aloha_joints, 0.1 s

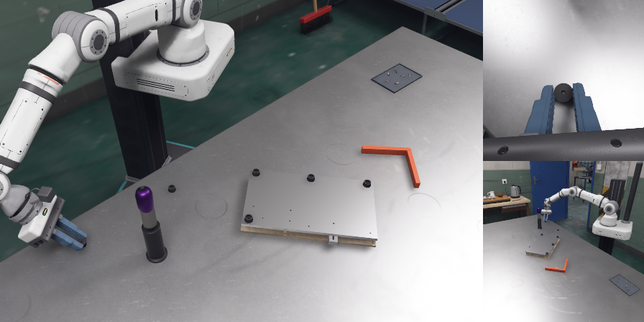R joints 98 71 50 35 79 -127, 88 -682 783, 59 17 -79, 27 -96 0, 19. Torso joints 455. Base. Camera 628 -1152 1651, -22 67 -71, 95 31 0
[1.712, 1.239, 0.880, 0.611, 1.377, -2.217, 0.17, 0.455, 0.000, 0.000, 0.000]

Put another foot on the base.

[1.697, 1.134, 1.005, 0.581, 1.334, -2.221, 0.13, 0.455, 0.000, 0.000, 0.000]
